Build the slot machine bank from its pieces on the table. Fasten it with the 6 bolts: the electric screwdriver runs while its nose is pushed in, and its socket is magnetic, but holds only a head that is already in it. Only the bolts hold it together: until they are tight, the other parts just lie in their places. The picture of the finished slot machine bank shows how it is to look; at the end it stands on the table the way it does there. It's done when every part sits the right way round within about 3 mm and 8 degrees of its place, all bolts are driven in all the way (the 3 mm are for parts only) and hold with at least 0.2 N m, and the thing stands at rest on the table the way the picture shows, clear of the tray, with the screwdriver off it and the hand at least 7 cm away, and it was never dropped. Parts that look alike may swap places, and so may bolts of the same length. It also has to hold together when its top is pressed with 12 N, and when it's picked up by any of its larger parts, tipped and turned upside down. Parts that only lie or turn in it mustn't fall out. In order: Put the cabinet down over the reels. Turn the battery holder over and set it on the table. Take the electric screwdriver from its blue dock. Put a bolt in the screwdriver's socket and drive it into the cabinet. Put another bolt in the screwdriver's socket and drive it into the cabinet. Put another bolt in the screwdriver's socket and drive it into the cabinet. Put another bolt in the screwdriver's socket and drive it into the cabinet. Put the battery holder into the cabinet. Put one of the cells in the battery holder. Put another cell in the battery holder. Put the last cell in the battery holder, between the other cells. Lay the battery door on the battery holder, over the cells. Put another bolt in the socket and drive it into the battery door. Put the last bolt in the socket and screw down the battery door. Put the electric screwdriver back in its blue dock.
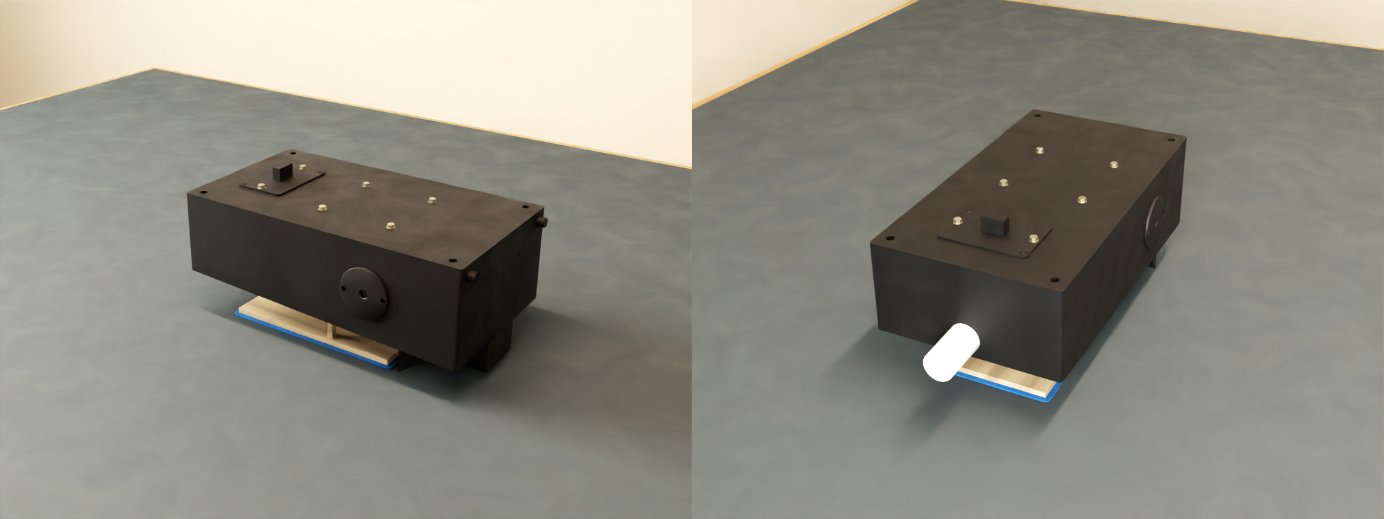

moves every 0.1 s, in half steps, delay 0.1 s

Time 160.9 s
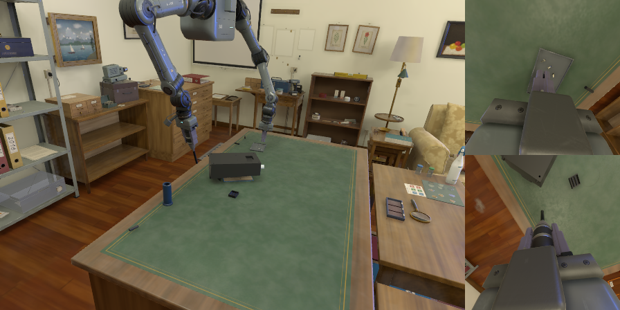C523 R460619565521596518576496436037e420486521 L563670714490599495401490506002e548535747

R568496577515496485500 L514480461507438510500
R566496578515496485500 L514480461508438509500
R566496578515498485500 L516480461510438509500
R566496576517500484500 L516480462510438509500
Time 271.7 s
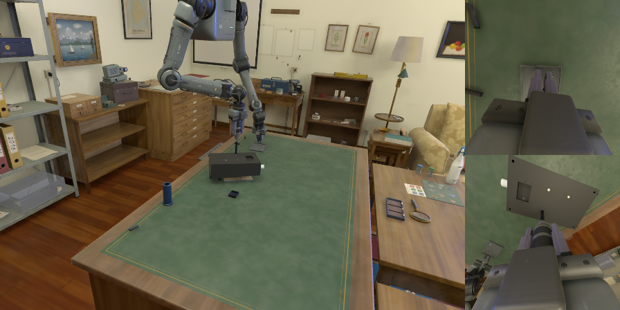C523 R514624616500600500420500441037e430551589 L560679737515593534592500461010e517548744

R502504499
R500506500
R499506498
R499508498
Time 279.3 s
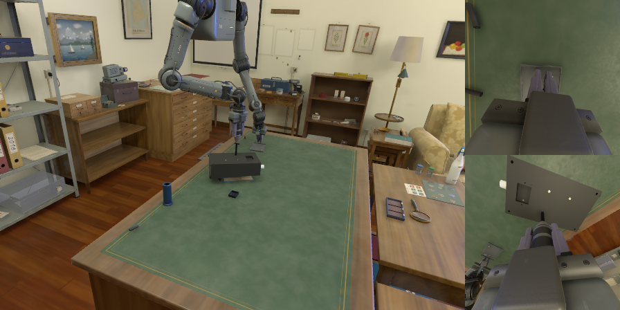C523 R515627616500600499420499440037e430552590 L560679736515593534592500461010e517548744

hold
hold
hold
hold
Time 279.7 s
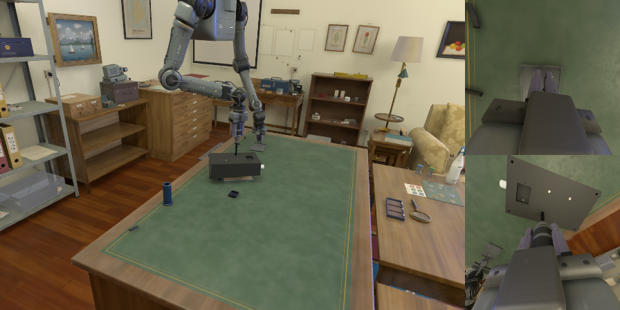C523 R515627616500600499419500441037e430552591 L560679736515593534592500461010e517548744

hold
hold
hold
hold
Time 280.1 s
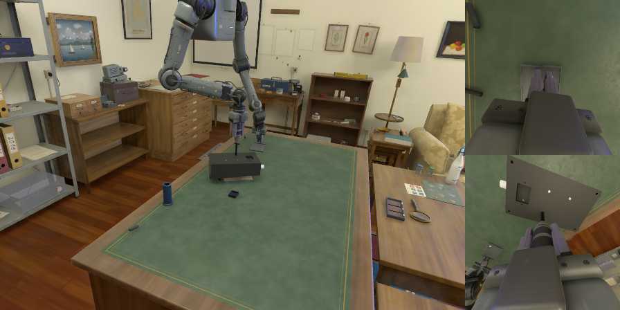C523 R515627616500600499419499441037e430552591 L560679736515593534592500461010e517548744

hold
hold
hold
hold
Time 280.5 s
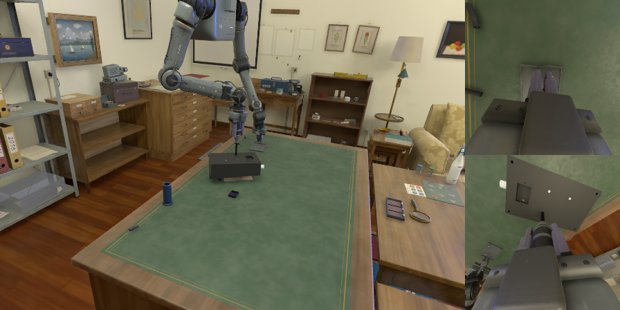C523 R515627616500600499420499440037e430552590 L560679736515593534592500461010e517548744

hold
hold
hold
hold
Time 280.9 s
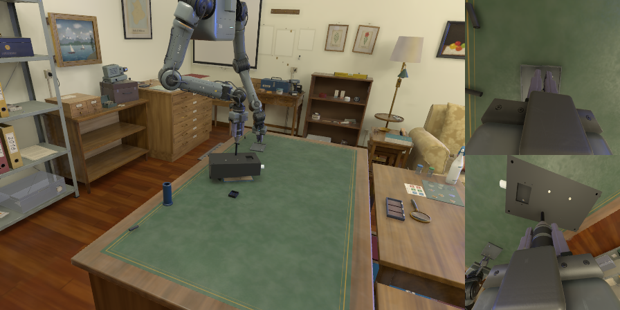C523 R515627616500600499419500441037e430552591 L560679736515593534592500461010e517548744

hold
hold
hold
hold
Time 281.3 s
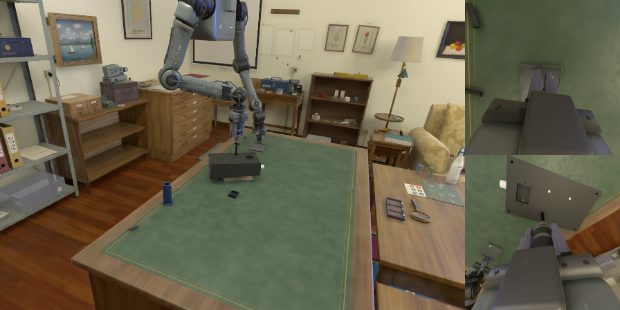C523 R515627616500600499419499441037e430552591 L560679736515593534592500461010e517548744

hold
hold
hold
hold
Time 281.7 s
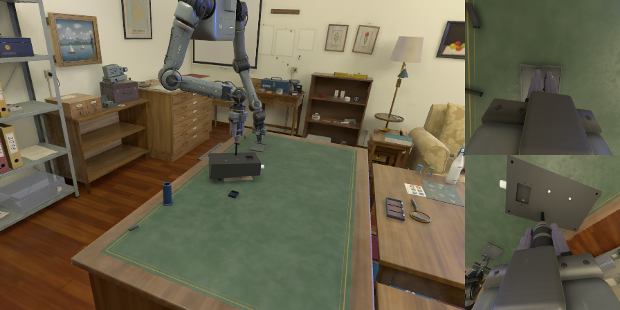C523 R515627616500600499420499440037e430552590 L560679736515593534592500461010e517548744

hold
hold
hold
hold
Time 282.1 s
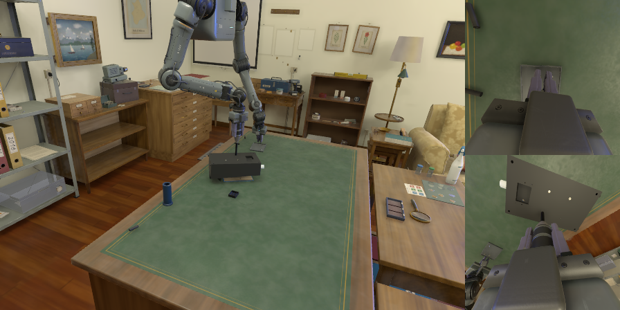C523 R515627616500600499419500441037e430552591 L560679736515593534592500461010e517548744

hold
hold
hold
hold
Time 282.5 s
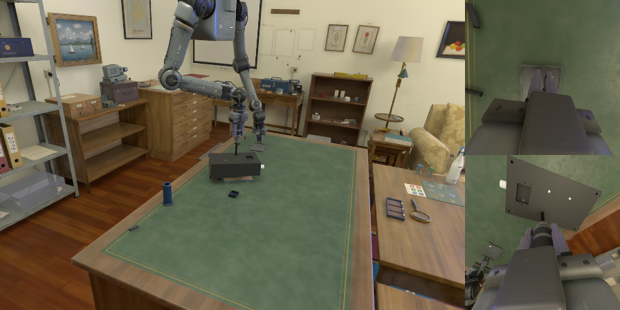C523 R515627616500600499419499441037e430552591 L560679736515593534592500461010e517548744

hold
hold
hold
hold
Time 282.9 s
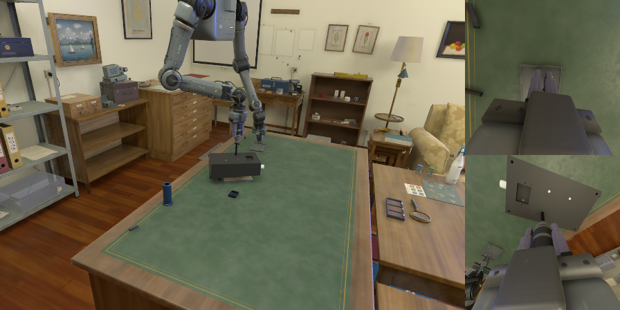C523 R515627616500600499420499440037e430552590 L560679736515593534592500461010e517548744

hold
hold
hold
hold
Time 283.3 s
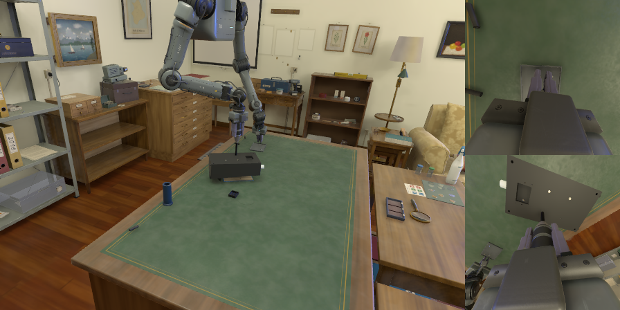C523 R515627616500600499419500441037e430552591 L560679736515593534592500461010e517548744

hold
R497504503
R498496501 L500506500500506500500
R497486503 L500514500500512500500
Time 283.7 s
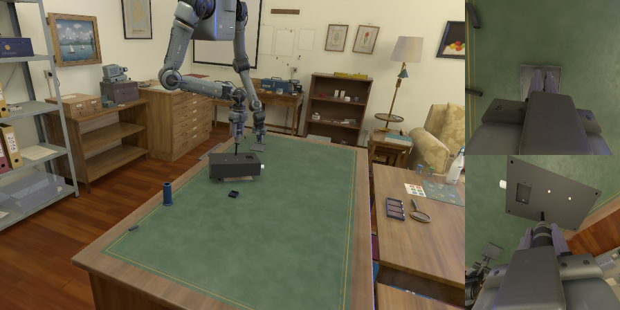C523 R514626616500600499420499441037e430552591 L560679736515593534592500461010e517548744

R497478503 L500518500500514500500
R499468503 L502516499502514499500
R502464499 L503512501502510499500
R500466500 L500510500500506500500
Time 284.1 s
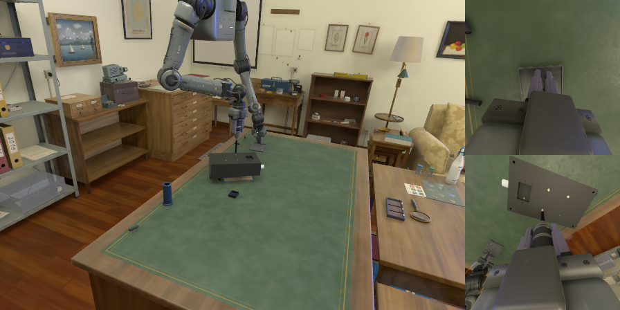C523 R514621616500600499420500441037e430551588 L560683737519593533587500452010e519549740

R500480500 L500508500
L500506500
L501504502
L500504500
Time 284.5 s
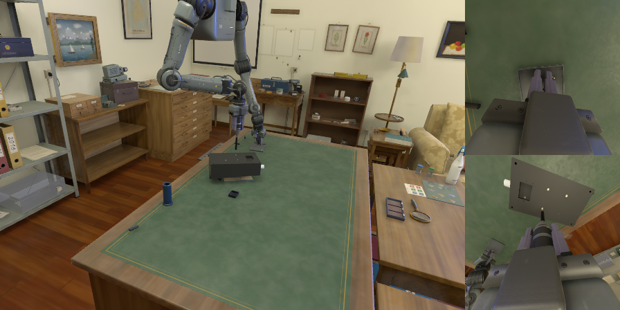C523 R514618616500600499420500441037e431551585 L560684737519593532587500450010e519550738

hold
hold
L499504503
L499504503500500500490
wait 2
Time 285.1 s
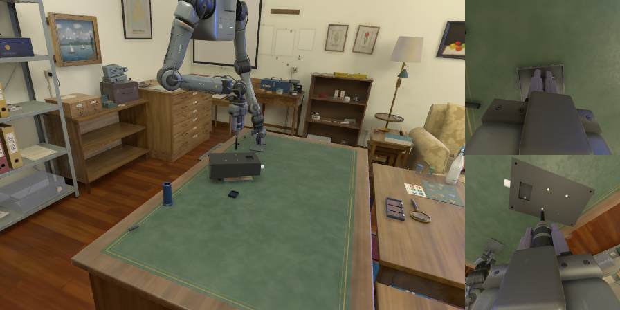C523 R514618616500600499420500441037e431551585 L560684736519593532587500450010e519550738

hold
hold
hold
L500498500
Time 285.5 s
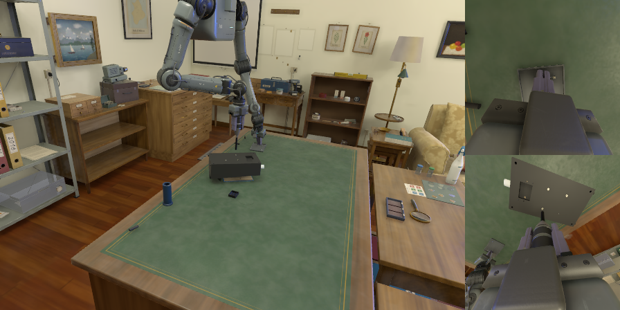C523 R514618616500600499420500441037e431551585 L560684737519593532587500450002e519550738

L500488500496500502500
L499484503492500506500
L499492503486500508500e505486533
L497500499481500511500
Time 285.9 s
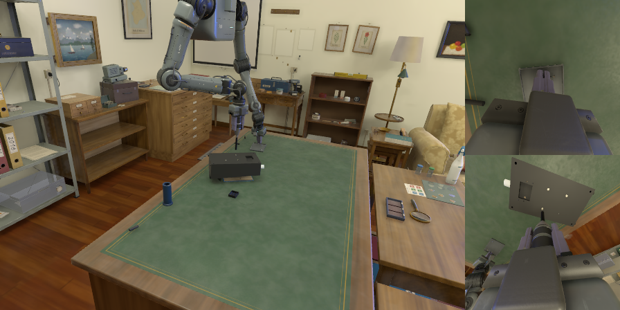C523 R514618616500600500420500441037e431551585 L559682737516595528587500450002e519548742

L497502497479500511500
L496502500479500511500
R500498500 L495504498480500513500
L497506499483500512500
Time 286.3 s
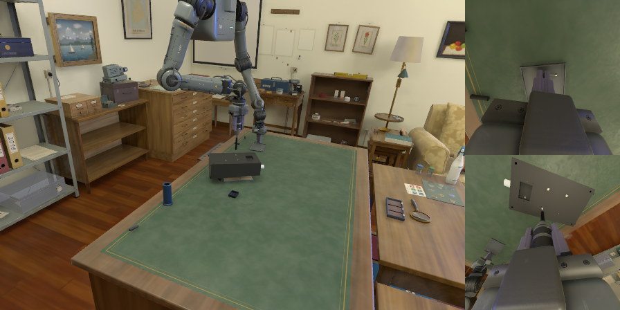C523 R514618616500600499420500441037e431551584 L558682737508599513587500450002e520546747

L499510498490500507500
L497512499494500502500
L499510498
L500506500500500500515
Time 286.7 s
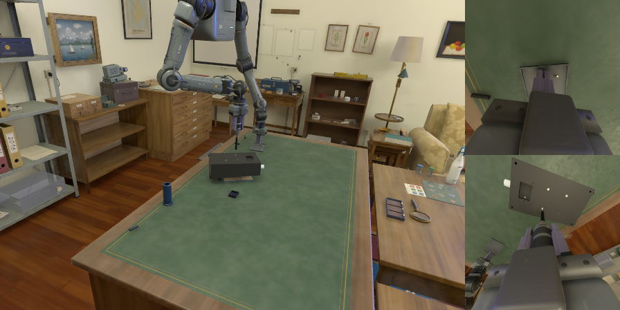C523 R514618616500600499420500441037e431551584 L558684736504600506587500450002e523547744

L500502500500500500506
hold
hold
hold
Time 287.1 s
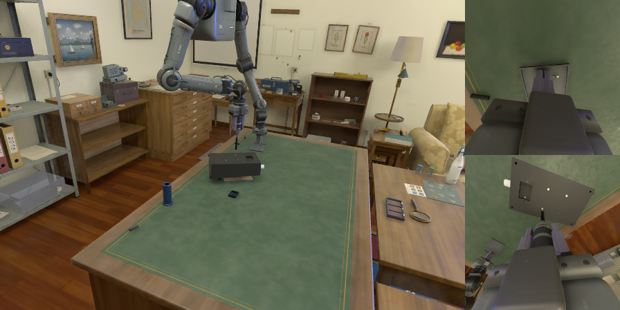C523 R514618616500600499420500441037e431551584 L558685736503600506587500450005e523547743

hold
hold
L502502499
hold
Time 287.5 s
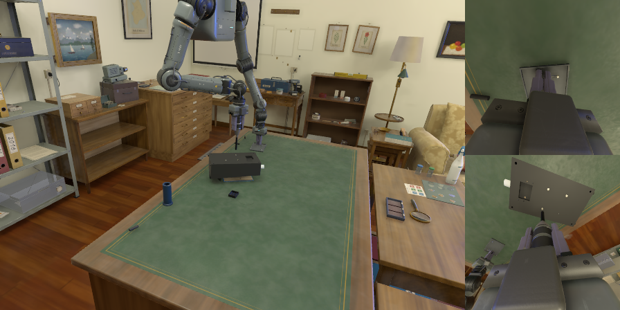C523 R514618616500600499420500441037e431551584 L558685736503600506587500450006e523547743

L500502500
L500502500500500500494
hold
hold
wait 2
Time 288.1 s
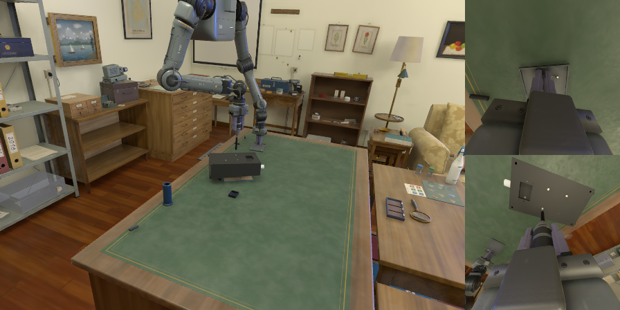C523 R514618616500600499420500441037e431551584 L558685736503600506587500450006e524547743

hold
hold
hold
hold
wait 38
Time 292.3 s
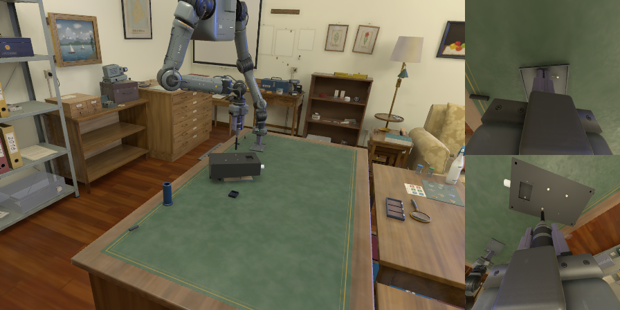C523 R514618616500600499420500441037e431551584 L558685736503600506587500450002e524547743

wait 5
R500496500 L500500500
R502480499 L500484500
R506464499500498500500 L501462497
R529470503498486494500 L505450487499504503500
R558488508495470489500 L511448469498508505500
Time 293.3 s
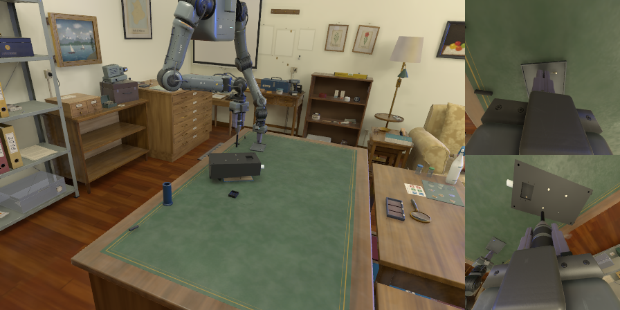C523 R515613616501600499421500439037e432551582 L558680736503600506586500450002e521545748

R584504507494460481500 L521452443498512510500e522486515
R592516512495452478500 L528458423497518514500
R586520517498448475500 L531462410496520515500
R574520525502446473500 L528462409494520516500
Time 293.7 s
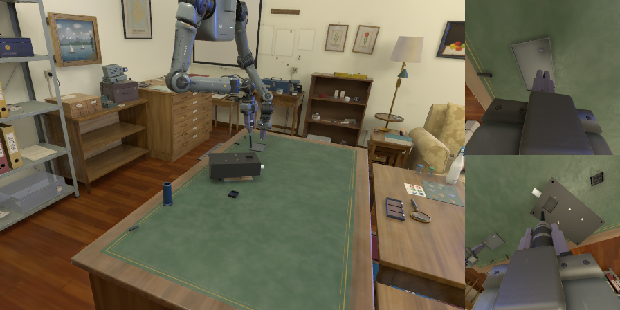C523 R534615619516599497445506416037e441554582 L563669722496600504580505440002e525542752

R559520531504446474500 L527462410494520516500
R547518534505448472500e496500521 L531462410494520516500
R533518536506448469500 L531462410492520517500
R522518536505448467500 L530462409492520517500
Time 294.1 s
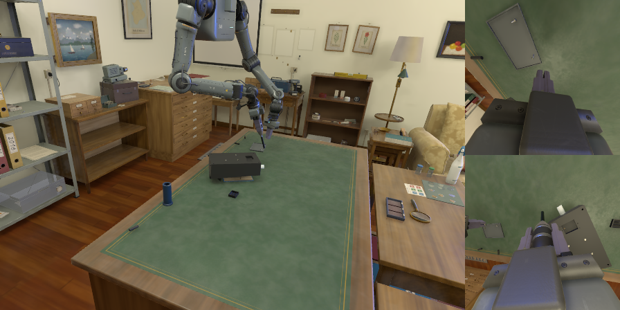C523 R546620626535593510485516402037e442555589 L569660702485599501569511428002e533544743

R511518541507452465500 L528462409493520514500
R503514542508454462500 L528462409493520514500
R493512544506456458500 L522462414493518514500
R487512545504460455500 L512464421492516512500
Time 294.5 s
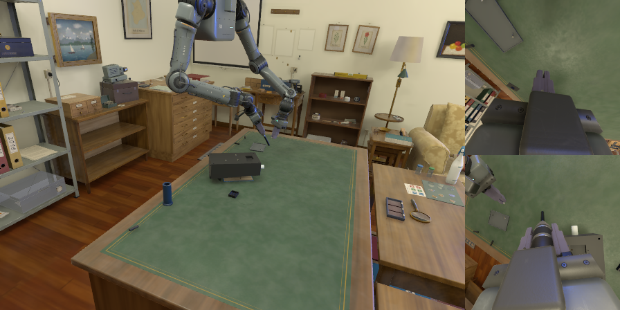C523 R548624635552580530526518405037e440554585 L575652682474597498556513418002e544545727

R479512546503466451500 L495474448494510507500
R471510545501470447500 L484484472
R470510546499476446500 L483492490
R474508540496484450500 L491494493
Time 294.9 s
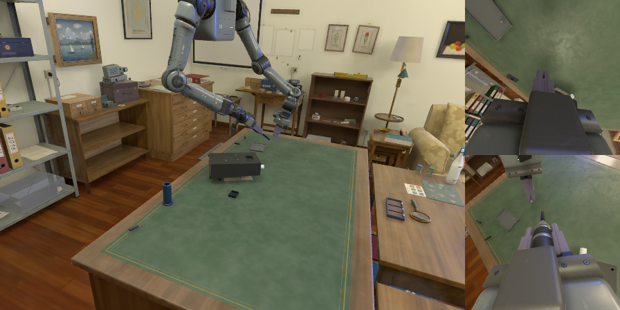C523 R543626645569557545554503416037e437552580 L573647672470595497550513414002e548544719

R481504528497490462500 L497496497
R487504516497494477500 L497498499
R494502507497498488500
R496500506499500492500
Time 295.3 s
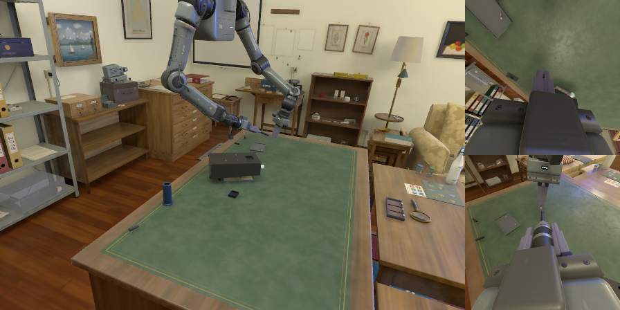C523 R539628650578540549558486420037e437552582 L572646671470595497550513414002e547545719

R497500503500498496500
R499500503
hold
hold
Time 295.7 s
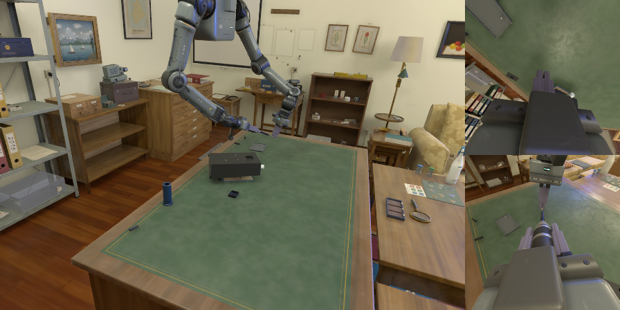C523 R539628651578538550558484420037e437553583 L572646671470595497550513414002e547545719

R500498500
hold
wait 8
L493498494501500502500
L481494486499502503500e500500500
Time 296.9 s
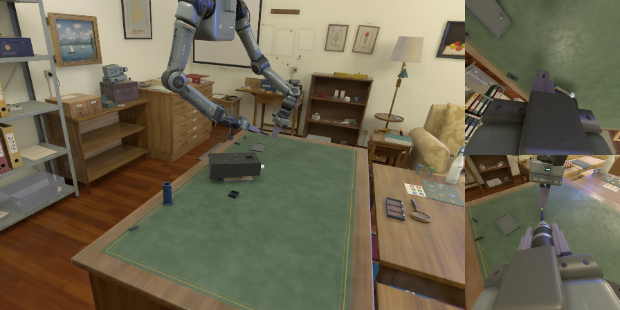C523 R539628651578538550558484420037e437553583 L572646671470595497550513414002e547545719

L474492481497502503500
L479494487497500503500
L485496491
L491494493
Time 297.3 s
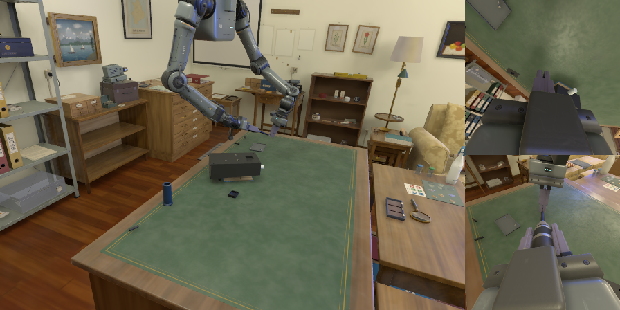C523 R539628651578538550558484420037e437553583 L567644668468594495549513414002e546545720

L493494494
L494496496
L494496496
hold
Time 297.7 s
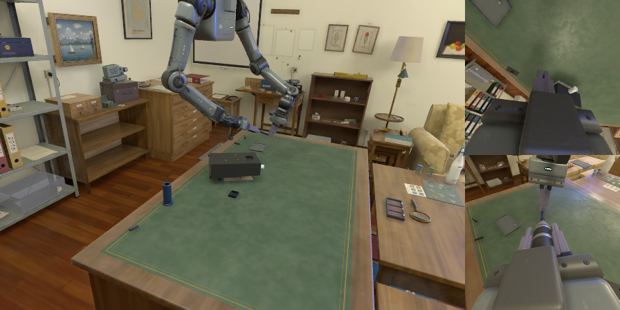C523 R539628651578538550558484420037e437553583 L566643667468595496549513414002e545546720

hold
hold
hold
hold
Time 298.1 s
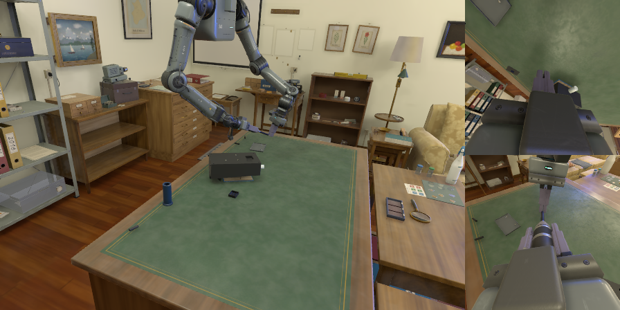C523 R539628651578538550558484420037e437553583 L566643667468595495549513414002e544546720

hold
L497502499
R500498500501500497500
L497502499
L497502499501500497500
R503496501 L497502499504502494500
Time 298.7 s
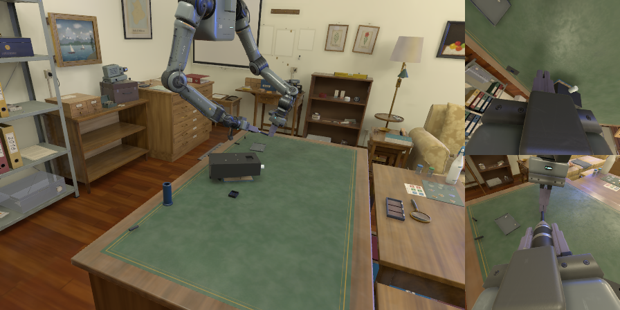C523 R539628651578538550558484420037e437553583 L565643667468594495549513414002e544546720

L497500499505502491500
L500498500505500491500
L498498501505500491500
L498498501505502491500
